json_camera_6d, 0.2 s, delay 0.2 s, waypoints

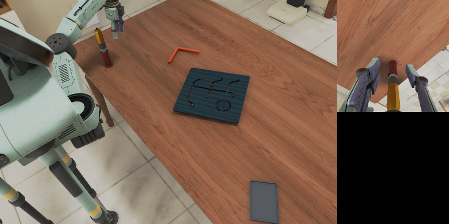R -252 -397 1419, 1 64 77, -21 75 -62, 52. Base. Camera 1014, -11 -64 -76
{"arm": {"position": [-0.252, -0.397, 1.419], "rotation": [0.978, 0.155, -0.142, -0.210, 0.755, -0.621], "gripper": 0.052}, "base": [0.000, 0.000, 0.000]}

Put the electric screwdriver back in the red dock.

{"arm": {"position": [-0.249, -0.398, 1.416], "rotation": [0.977, 0.157, -0.141, -0.211, 0.756, -0.620], "gripper": 0.052}, "base": [0.000, -0.001, 0.000]}
